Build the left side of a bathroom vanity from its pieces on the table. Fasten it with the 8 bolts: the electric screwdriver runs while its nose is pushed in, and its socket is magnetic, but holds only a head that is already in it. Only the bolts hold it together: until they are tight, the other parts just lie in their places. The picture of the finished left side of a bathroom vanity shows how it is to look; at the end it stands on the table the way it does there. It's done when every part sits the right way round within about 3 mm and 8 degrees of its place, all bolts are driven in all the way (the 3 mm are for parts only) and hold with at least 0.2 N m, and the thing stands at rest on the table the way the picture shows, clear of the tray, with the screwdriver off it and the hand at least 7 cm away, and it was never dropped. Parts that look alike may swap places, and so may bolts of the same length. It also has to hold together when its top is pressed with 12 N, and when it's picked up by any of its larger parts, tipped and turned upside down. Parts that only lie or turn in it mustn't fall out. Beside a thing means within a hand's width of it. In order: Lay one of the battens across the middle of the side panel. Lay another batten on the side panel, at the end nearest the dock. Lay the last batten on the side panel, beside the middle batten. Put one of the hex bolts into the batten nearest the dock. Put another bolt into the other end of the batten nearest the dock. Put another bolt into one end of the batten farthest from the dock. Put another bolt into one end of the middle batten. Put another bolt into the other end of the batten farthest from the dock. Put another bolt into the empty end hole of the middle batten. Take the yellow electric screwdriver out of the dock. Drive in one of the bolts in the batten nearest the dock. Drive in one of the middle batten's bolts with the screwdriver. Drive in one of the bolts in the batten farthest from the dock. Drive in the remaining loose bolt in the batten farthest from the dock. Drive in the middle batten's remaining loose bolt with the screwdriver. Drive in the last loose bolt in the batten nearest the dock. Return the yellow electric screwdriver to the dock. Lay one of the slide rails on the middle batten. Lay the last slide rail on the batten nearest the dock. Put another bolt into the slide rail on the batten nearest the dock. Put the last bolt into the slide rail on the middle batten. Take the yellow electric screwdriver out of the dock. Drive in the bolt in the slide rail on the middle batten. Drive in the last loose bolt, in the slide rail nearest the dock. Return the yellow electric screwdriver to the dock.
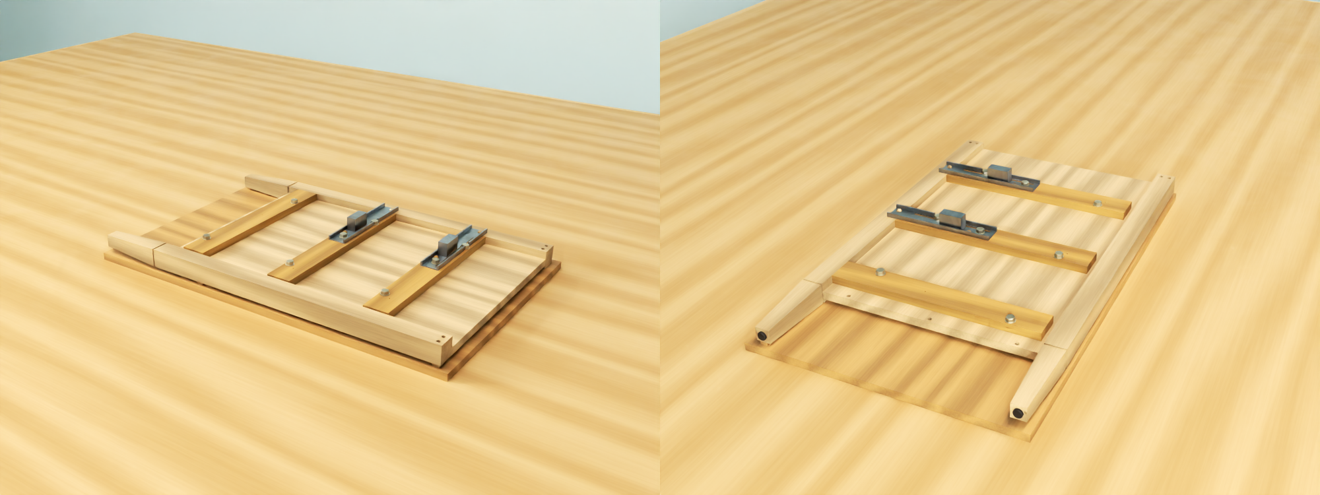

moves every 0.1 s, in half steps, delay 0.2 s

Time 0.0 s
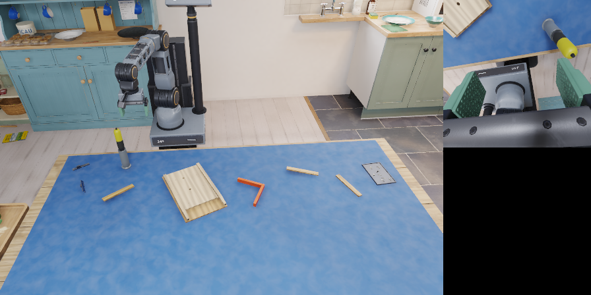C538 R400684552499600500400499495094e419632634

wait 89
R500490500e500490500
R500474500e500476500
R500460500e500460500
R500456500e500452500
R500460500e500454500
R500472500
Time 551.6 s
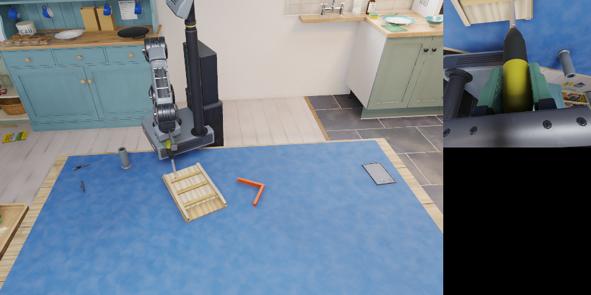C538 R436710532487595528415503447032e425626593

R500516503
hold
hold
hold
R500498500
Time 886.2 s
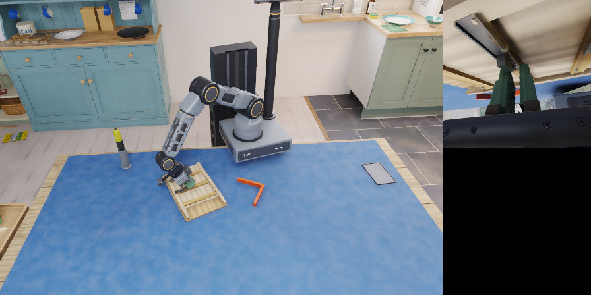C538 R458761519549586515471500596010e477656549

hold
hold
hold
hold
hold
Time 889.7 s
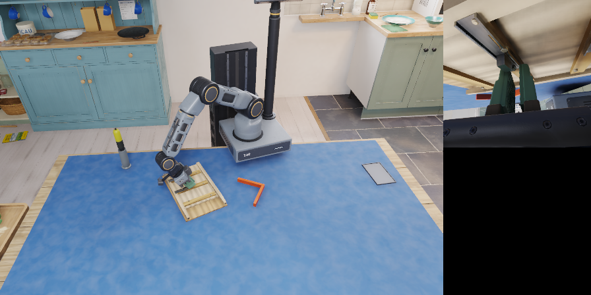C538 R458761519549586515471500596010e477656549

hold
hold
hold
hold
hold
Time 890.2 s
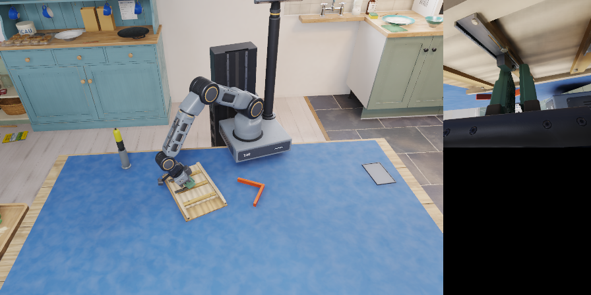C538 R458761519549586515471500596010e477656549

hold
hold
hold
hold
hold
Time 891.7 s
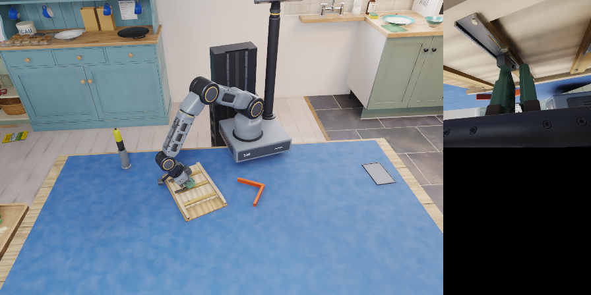C538 R458761519549586515471500596010e477656549

R502500501
R500498503
R502498501
hold
hold
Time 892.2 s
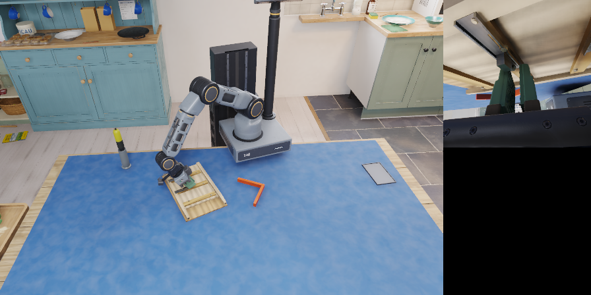C538 R459761520548586515471500596011e478656549

R500500500
hold
hold
hold
hold
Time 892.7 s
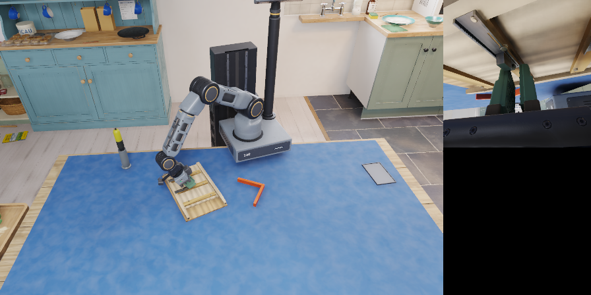C538 R459761520549586515471500596010e478656549

hold
hold
hold
hold
hold
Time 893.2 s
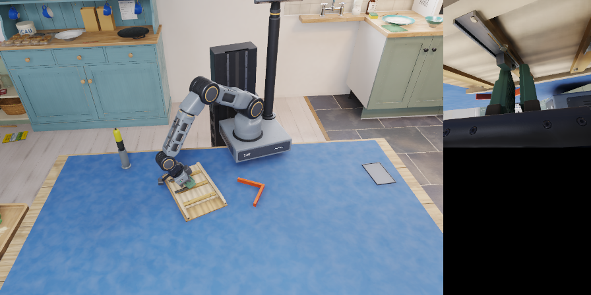C538 R459761520549586515471500596010e478656549

hold
R501500498
R502500497
hold
hold
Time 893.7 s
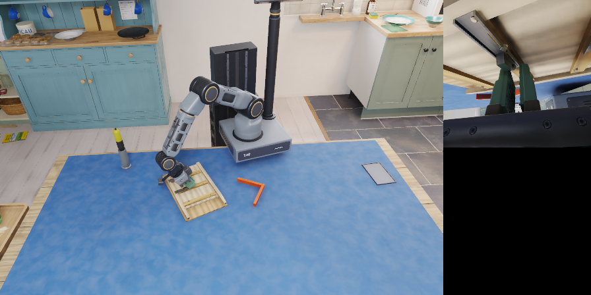C538 R459761519549586515471500596010e478656549

hold
hold
hold
hold
hold
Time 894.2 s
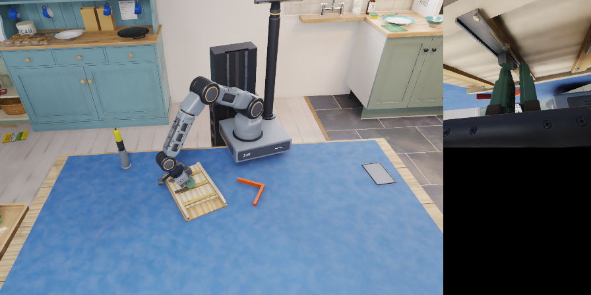C538 R459761519549586515471500596010e478656549

hold
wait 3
R500500500501500498490
hold
R500500500500500500500
hold
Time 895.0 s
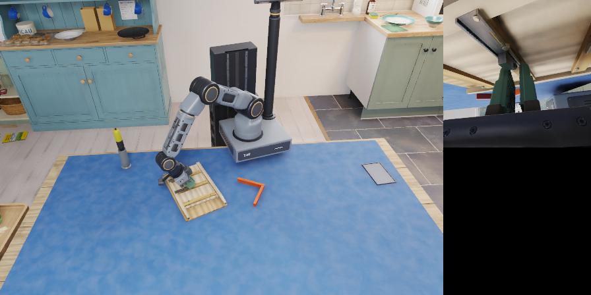C538 R459761519549586515471499596010e478656549

hold
hold
hold
hold
hold
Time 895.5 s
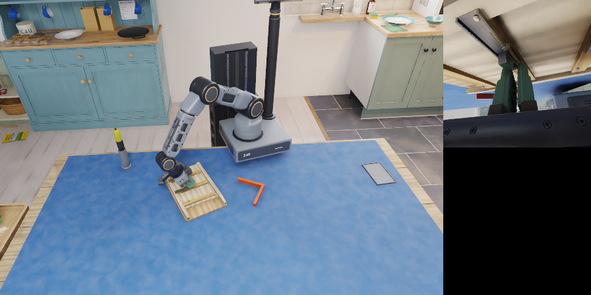C538 R459761519549586515471499596006e478656549

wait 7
R500500500500500503500
R502502501496500515500
R503502500492500527500
R504502501491500531500
R504504501491500531500
R504504501490500533500
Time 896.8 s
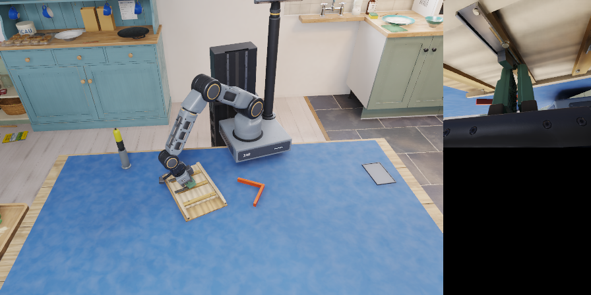C538 R459761519540591513471499596006e480652550

R506504499490500533500
R506504499492500529500
R504504501492500527500
R504506501491500524500
R504506501494500521500
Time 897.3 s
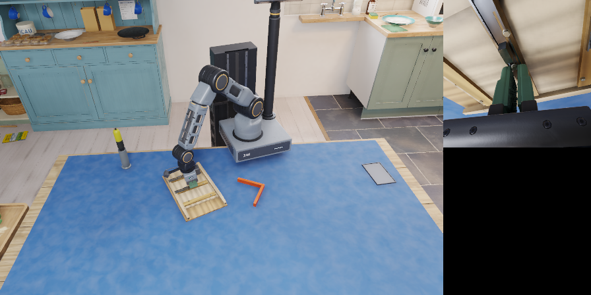C538 R460762519512599504472499596006e488644552

R504504501497500510500
hold
R503502500
hold
hold
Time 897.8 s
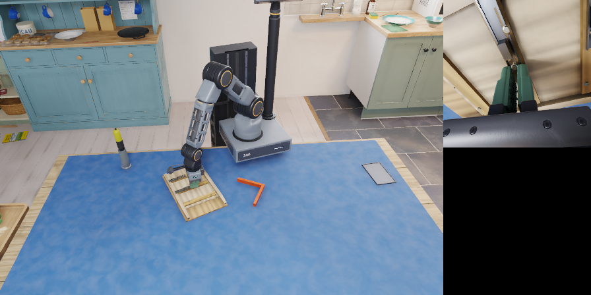C538 R461763519497600499472500596006e492641553

hold
hold
hold
hold
hold
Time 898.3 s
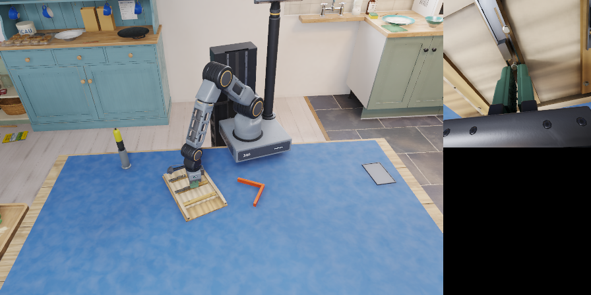C538 R461763519497600499472500596006e492641553

hold
hold
hold
hold
hold
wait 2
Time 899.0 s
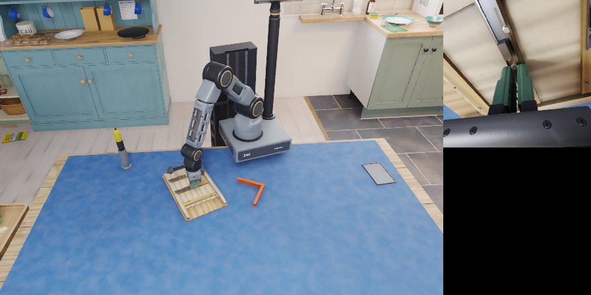C538 R461763519497600499472500596006e492641553

hold
hold
hold
hold
hold
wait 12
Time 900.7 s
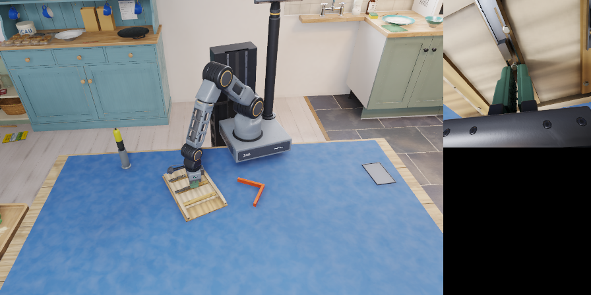C538 R461763519497600499472500596006e492641553

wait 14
R500502500
R499504502
R498504503
R498504503
hold
R500502500
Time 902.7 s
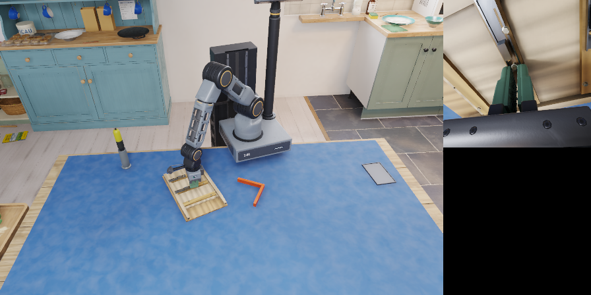C538 R461763519498600499472500596006e492641553

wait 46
R498502499500500500515
R498502499500500500506
hold
hold
hold
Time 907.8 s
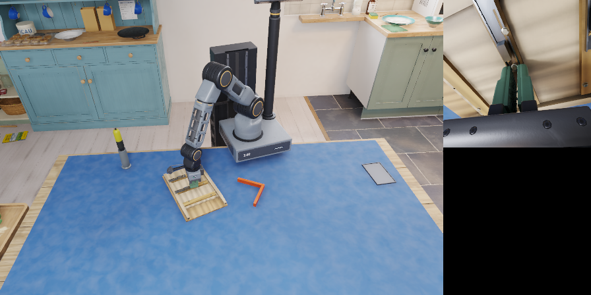C538 R461763520498600499472500596006e491641553

hold
R500500500500500500524
R500492500502500497500
R500478500503500492500
R500472500504500485500
R502474501506500477500
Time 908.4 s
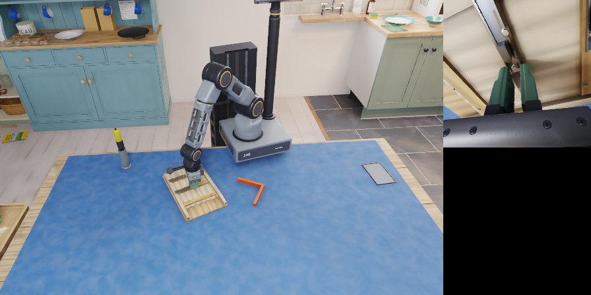C538 R460763519499600500472500596012e491641553

R500480500508500473500
R502484501507500478500
R502490501504500485500
hold
R499500502501500498500
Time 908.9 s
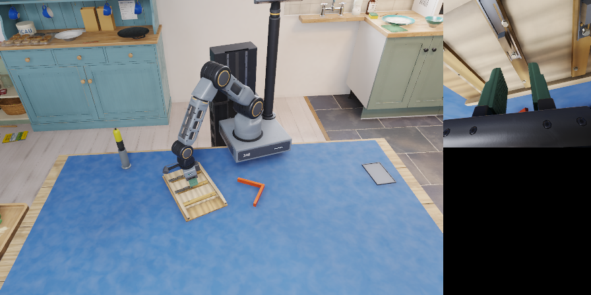C538 R460757520516598505472499596035e489642554

hold
R500500500
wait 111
R500490500
R497474500
R492458504500504500500
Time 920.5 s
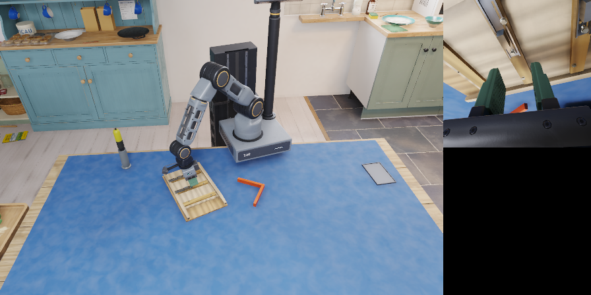C538 R460756520519598506472499596036e489642554

R488446506500510500540
R477432510498518499540
R465420516498528499540
R454418520498538499540
R445422521498546499540
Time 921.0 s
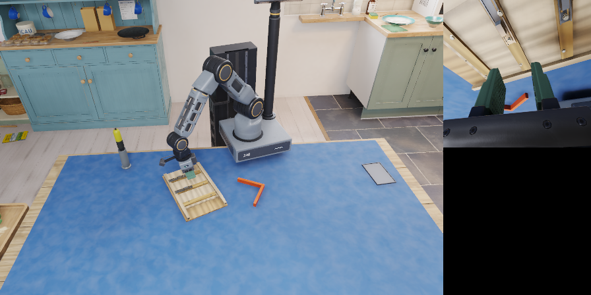C538 R458744521520598504479500598036e492637560

R440426524498552499540
R436430529498556499500
R433434526498558499500
R427436524497560498500
R423438526496564499500
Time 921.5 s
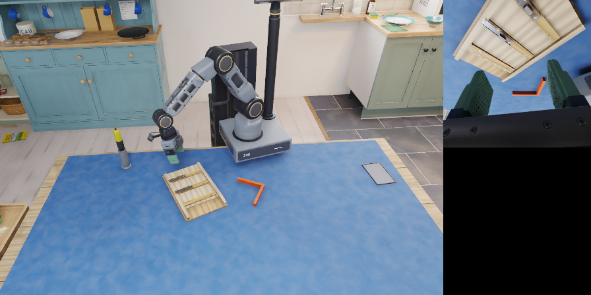C538 R443724528520598494522502598077e494632570

R421444532497566500500
R420450534498568499500
R418456532497570498500
R417458531496570499500
R416458533497570500500
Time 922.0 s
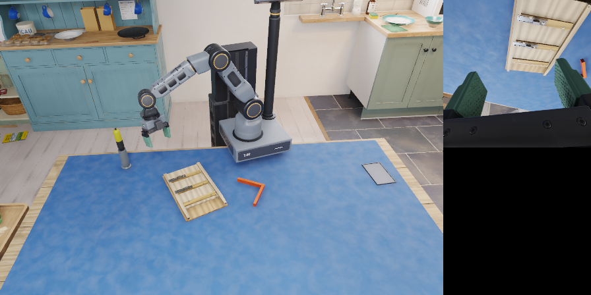C538 R423708536513597481573504568090e490632576

R413462533497570500500
R411466535496572499500
R411470535496572499500
R411474535497570498500
R413480533498570499500
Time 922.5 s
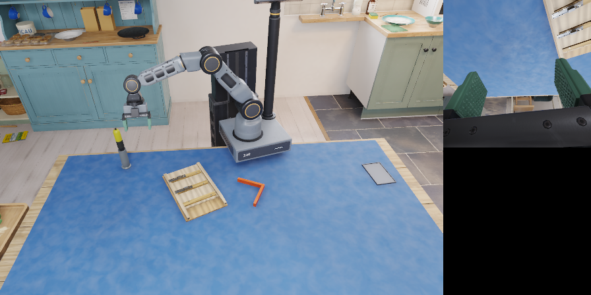C538 R400697545498596473599504509090e482636580

R417488531497570500500
R419496528497568500500
R422504528497564500500
R431516527497558500500
R440526524497550500500
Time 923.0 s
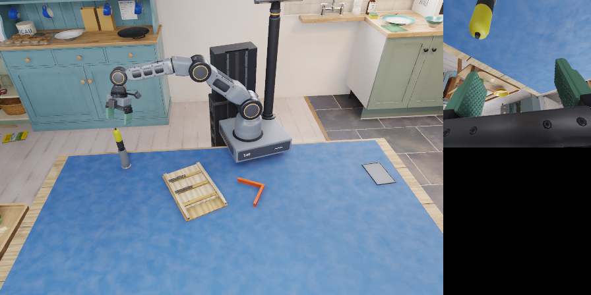C538 R380693553484596476588503452090e469647581

R454534517500538500500
R469538511500524500500
R483532505499514502500
R495524503
R499516502500502500500
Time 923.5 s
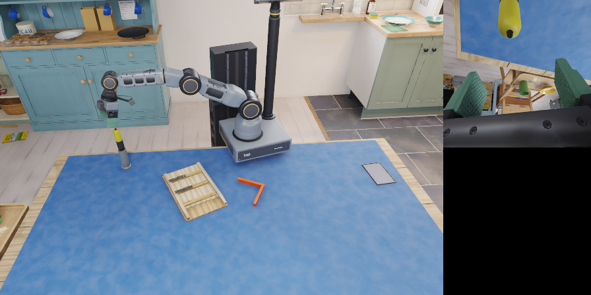C538 R364700559475596484557501418090e459661581

R500508500
hold
hold
hold
hold
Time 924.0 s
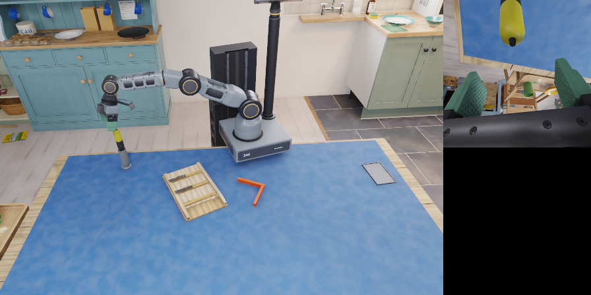C538 R363703560474595484555501416090e459661581

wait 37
R500500500500500500466
R503502502
R511508506
R520518511
R530530516
R529544515
R515558510
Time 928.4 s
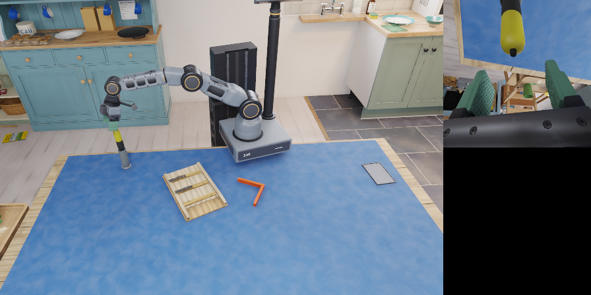C538 R366706561474595484555501416064e462657582

R504562501
R501556498
R502542497
R501530498
R498518499
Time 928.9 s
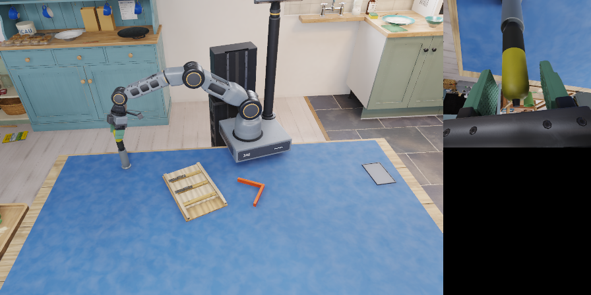C538 R369720563474595484555501416056e464654583

hold
hold
R502500501500500500460
R502500501500500500460
R500500500500500500460
hold
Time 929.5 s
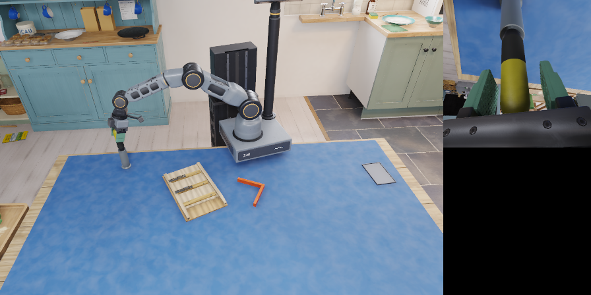C538 R369724563474595484555501417056e463655583

R500500500500500500460
R500498500500500500460
R500500500500500500467
R501500498
hold
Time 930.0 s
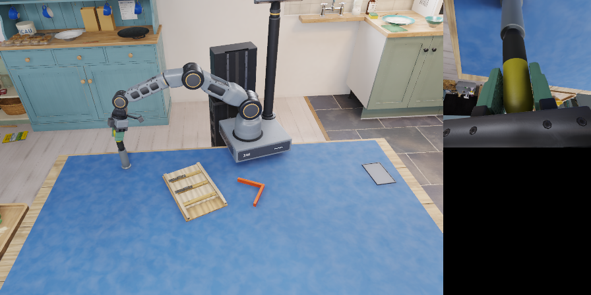C538 R369724563474595484555501417033e463655583

hold
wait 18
R501492498
R500476500
R502456501
R500438503
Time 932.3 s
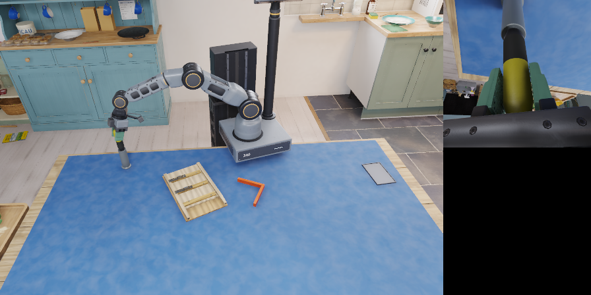C538 R369723563474595485555501417032e463655583

R499422502
R498408499
R500398497
R503398500
R523418490500496500500
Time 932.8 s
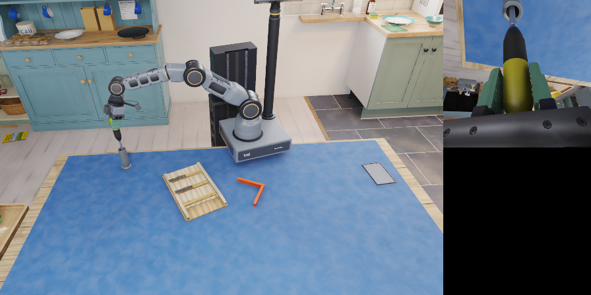C538 R369704563474595484555501416032e465652583

R555452475502490501500
R583480456502486501500
R592496451500484500500
R594504449498484499500
R597510449500484500500
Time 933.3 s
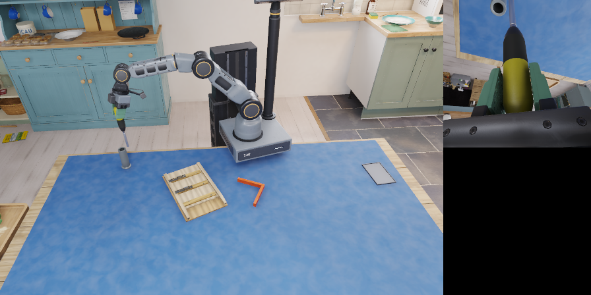C538 R381690556475595483561502421032e475642582

R598510447501484498500
R594510449501484498500
R590512451498484499500
R591512449498484499500
R592512451501484498500
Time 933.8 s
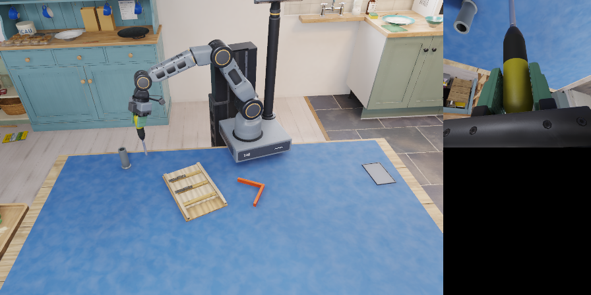C538 R406693542478595479572502431032e494629581

R594514455501484498500
R595516458500484500500
R593520459500484500500
R588524460500484500500
R581524462498486499500
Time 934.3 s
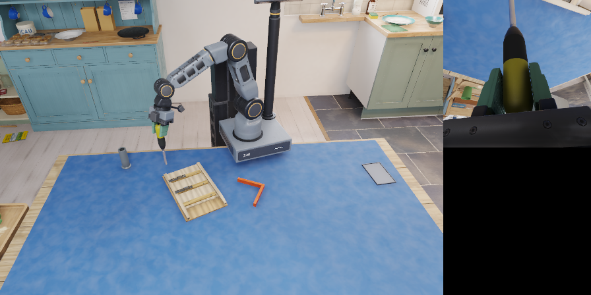C538 R431697530481595476581502442032e508624582

R569520465498486499500
R559520467501488498500
R551520471501490498500
R541518477500492500500
R530518485
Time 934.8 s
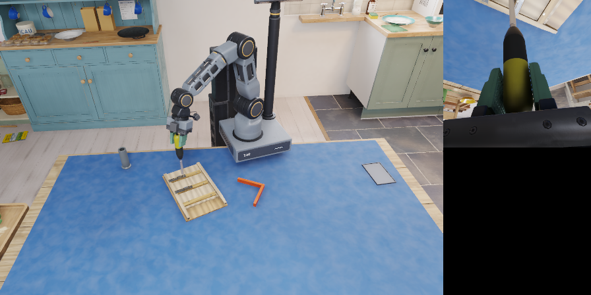C538 R450704520484595474588502453032e516622583

R518520494
R507514498
hold
R500500500
hold
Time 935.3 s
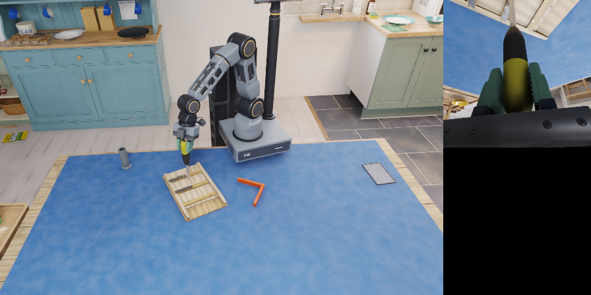C538 R455708517485595474589502455032e517622582

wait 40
R500502500
R504512498497498500500
R505520497
R504522498496500499500
R503520500
R502514501
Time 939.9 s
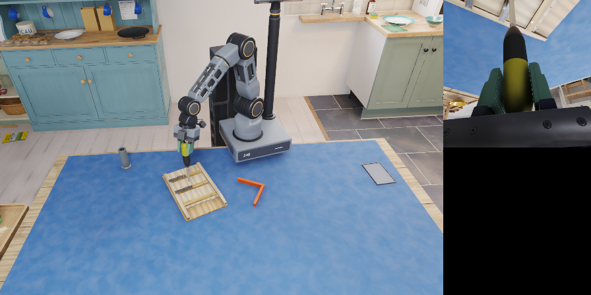C538 R456711516485595472590501456032e516622581

R502506501
hold
hold
hold
hold
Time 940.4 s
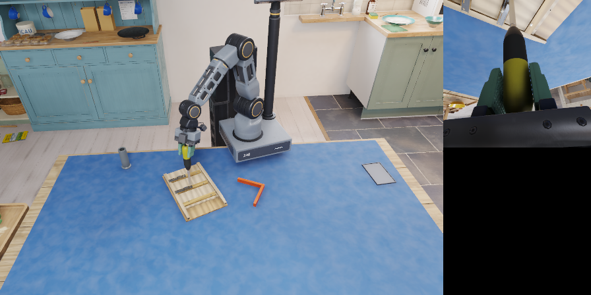C538 R456715516485595471590500456032e515623580

hold
R500502500
R500506500
R500510500
R500512500
R500512500
R500512500
R500512500
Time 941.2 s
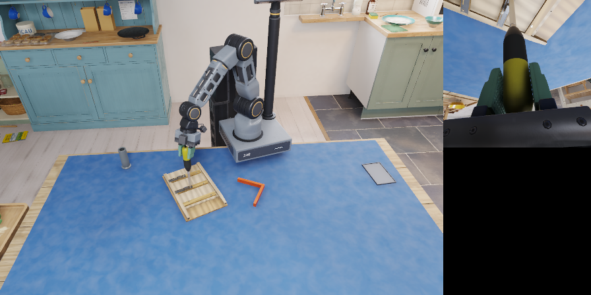C538 R456717516485595471590500456032e514623580

R500514500
hold
hold
R501508498
hold
